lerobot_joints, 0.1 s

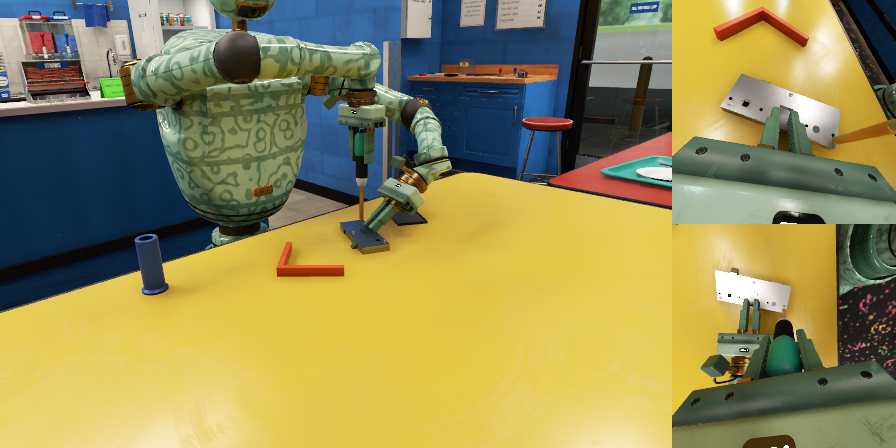R joints 113 -8 -95 84 -110 102 149, 419 119 175, 0 0 -100, -100 -1 0, 34. L joints 74 42 -83 88 140 -67 118, 489 85 31, -20 -76 -61, -97 25 0, 12. Torso joints 234. Base. Camera 1215 -626 411, -72 60 -35, 65 76 -3
{"right_j1.pos": 113.2, "right_j2.pos": -8.3, "right_j3.pos": -95.2, "right_j4.pos": 84.0, "right_j5.pos": -110.3, "right_j6.pos": 101.9, "right_j7.pos": 148.9, "right_grip.pos": 31, "left_j1.pos": 73.6, "left_j2.pos": 42.0, "left_j3.pos": -82.5, "left_j4.pos": 87.7, "left_j5.pos": 140.4, "left_j6.pos": -66.6, "left_j7.pos": 117.8, "left_grip.pos": 11, "t1.pos": 234.1, "forward.pos": 0.0, "left.pos": 0.0, "turn_left.pos": 0.0}

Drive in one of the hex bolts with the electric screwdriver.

{"right_j1.pos": 113.8, "right_j2.pos": -8.3, "right_j3.pos": -96.5, "right_j4.pos": 83.9, "right_j5.pos": -108.8, "right_j6.pos": 100.2, "right_j7.pos": 149.4, "right_grip.pos": 22, "left_j1.pos": 73.5, "left_j2.pos": 41.8, "left_j3.pos": -82.7, "left_j4.pos": 87.3, "left_j5.pos": 140.2, "left_j6.pos": -66.7, "left_j7.pos": 117.7, "left_grip.pos": 11, "t1.pos": 233.8, "forward.pos": 0.0, "left.pos": -0.1, "turn_left.pos": 0.0}
